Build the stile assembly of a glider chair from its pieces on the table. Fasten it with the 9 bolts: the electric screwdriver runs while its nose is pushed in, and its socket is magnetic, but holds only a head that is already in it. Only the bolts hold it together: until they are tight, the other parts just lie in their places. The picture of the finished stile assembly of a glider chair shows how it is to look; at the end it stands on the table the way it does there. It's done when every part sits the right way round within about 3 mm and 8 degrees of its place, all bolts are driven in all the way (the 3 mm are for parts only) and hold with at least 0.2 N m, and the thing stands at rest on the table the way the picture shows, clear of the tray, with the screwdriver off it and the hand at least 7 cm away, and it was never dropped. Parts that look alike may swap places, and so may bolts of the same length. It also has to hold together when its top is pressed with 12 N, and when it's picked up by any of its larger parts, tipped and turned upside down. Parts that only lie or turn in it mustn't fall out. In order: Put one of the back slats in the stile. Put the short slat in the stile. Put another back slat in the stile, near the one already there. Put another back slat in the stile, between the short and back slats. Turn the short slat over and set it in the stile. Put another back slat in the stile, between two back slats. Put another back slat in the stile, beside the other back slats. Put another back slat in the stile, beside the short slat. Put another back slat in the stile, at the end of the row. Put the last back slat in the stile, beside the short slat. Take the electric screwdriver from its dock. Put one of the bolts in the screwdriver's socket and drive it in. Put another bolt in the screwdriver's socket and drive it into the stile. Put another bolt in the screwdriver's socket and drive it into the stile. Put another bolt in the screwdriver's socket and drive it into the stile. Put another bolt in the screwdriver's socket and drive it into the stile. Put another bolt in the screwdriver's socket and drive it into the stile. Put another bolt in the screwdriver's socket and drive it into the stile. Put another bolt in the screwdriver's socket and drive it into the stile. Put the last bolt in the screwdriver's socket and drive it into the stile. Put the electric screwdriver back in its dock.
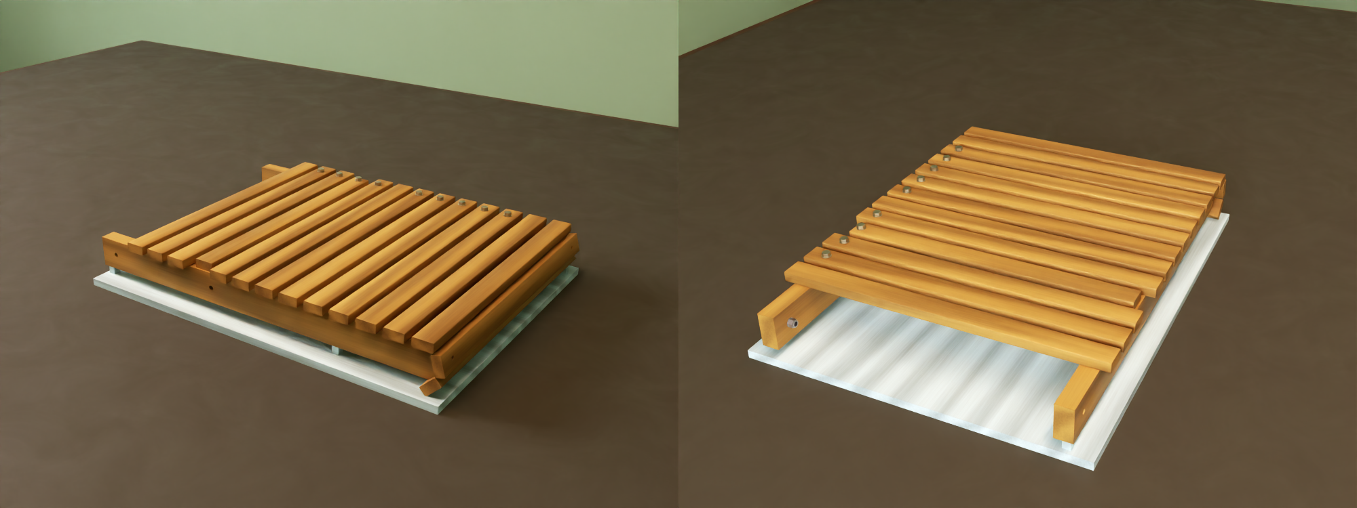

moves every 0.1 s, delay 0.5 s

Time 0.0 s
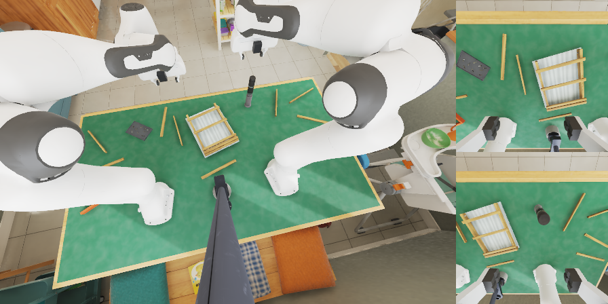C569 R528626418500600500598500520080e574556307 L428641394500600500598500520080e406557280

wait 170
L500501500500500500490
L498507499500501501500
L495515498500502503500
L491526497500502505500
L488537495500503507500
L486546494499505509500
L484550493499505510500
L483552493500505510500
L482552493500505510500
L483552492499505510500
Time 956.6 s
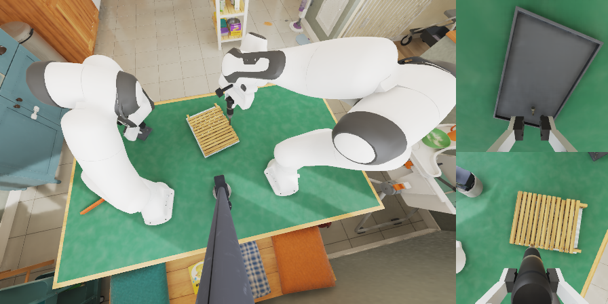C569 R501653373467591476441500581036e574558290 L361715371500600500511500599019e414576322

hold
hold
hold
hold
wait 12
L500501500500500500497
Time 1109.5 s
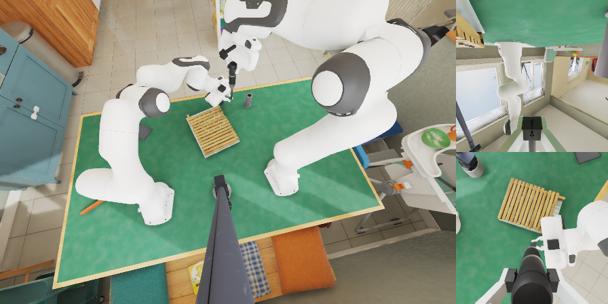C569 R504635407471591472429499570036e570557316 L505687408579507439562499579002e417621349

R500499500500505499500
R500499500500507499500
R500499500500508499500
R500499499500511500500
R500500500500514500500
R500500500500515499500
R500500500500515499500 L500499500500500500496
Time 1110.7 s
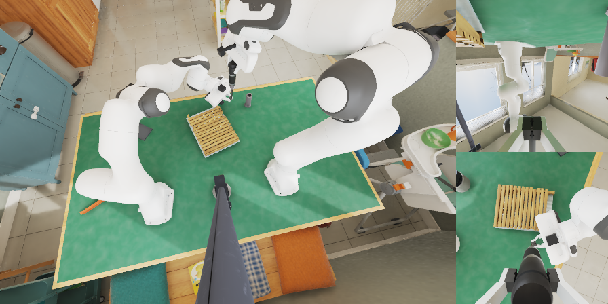C569 R504634407465591480451500587036e571557310 L505687408579507439562499579001e417621349

hold
hold
hold
hold
hold
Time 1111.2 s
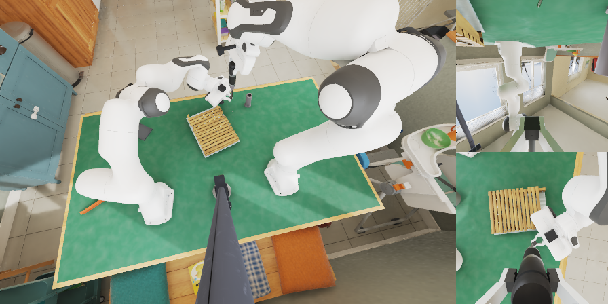C569 R504634407463592486465500594036e571557308 L505686408579507439562499579000e417621349

L500500500500500500514
L500500500500500500510
R500498500
hold
R500497500
R501493500
R501488501
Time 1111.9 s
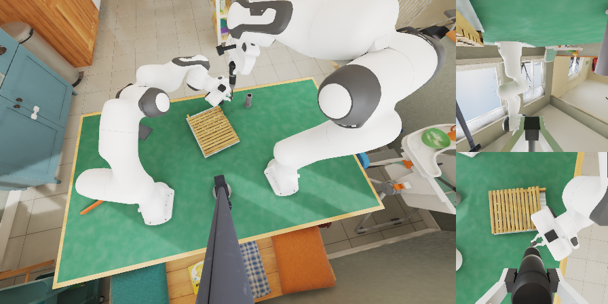C569 R504634407463592485463500593036e571557309 L505686408579507439562499579002e417621349

R500487501
R500489500
R500493500
hold
hold
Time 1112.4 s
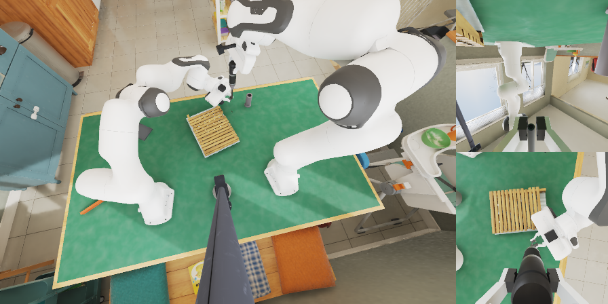C569 R504631407463592485463500593036e572557308 L505686408579507439562499579010e417621349

hold
hold
hold
hold
hold
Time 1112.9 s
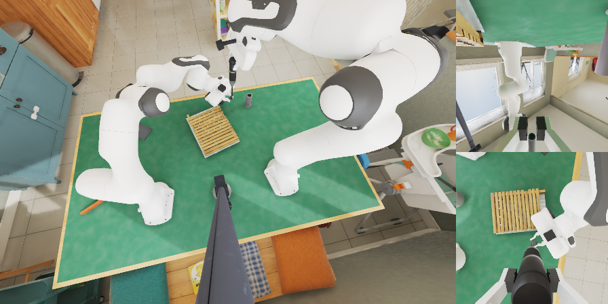C569 R504629407463592485463500593036e572557307 L505686408579507439562499579010e417621349

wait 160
R500494500 L496499503
R501487500 L491499507500500500524
R509483502 L488499510504501500500
R522484505 L490499508510502500500
R536488508 L495497505515504500500
R546492510 L499497502517504501500
R551495511 L501499500518505501500
R552495511 L501498500519505501500
R553495512 L502500499518506501500
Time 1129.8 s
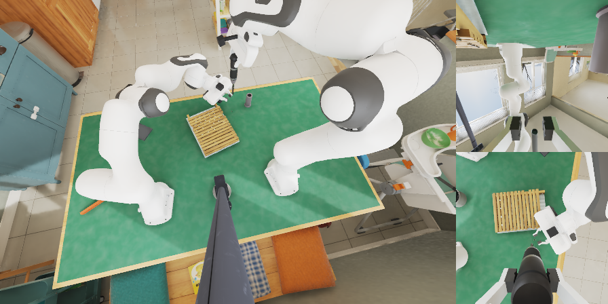C569 R508623408463592485463500593036e573557306 L501686411578511438563494578034e416622349

R553495512 L502499500518507501500
R552496511 L502501499517507501500
R550496510 L502500499517507501500
R546497509 L501501500517508501500
R539497508 L502501500517509502500
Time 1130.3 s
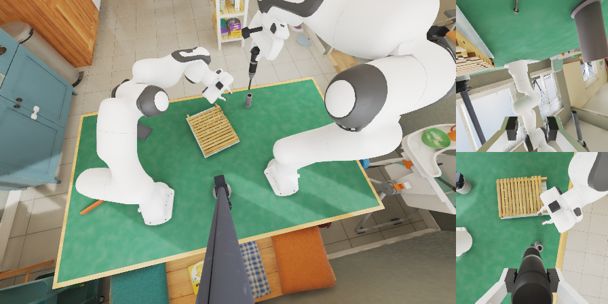C569 R534620413462591485463500593036e576557304 L501685411572532438569470565034e418614347

R529498506 L502502500517509502500
R519498504 L502502499516510502500
R510498503 L501503500516510502500
R504499501 L502503500516511502500
R501499500 L501504500515511502500
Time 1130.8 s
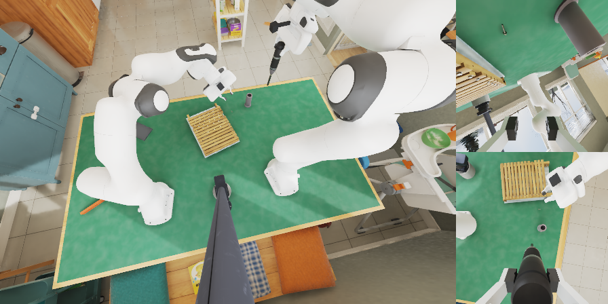C569 R559619418462591485463500593036e578556307 L502686411562552442578453542034e421608344

L501504500514512502500
L501504500514512503500
L502505499514512503500
L502505499513513503500
L501506501513513504500
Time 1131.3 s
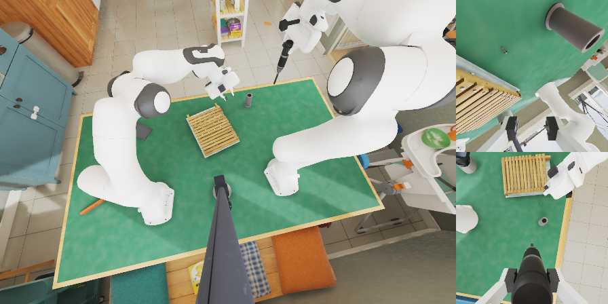C569 R565619420463592485463500593036e579557309 L503687411550570449584448511034e425603340

L501507500513513504500
L501507499512514504500
L501507500511515505500
L502508500511515505500
L502508500511515505500
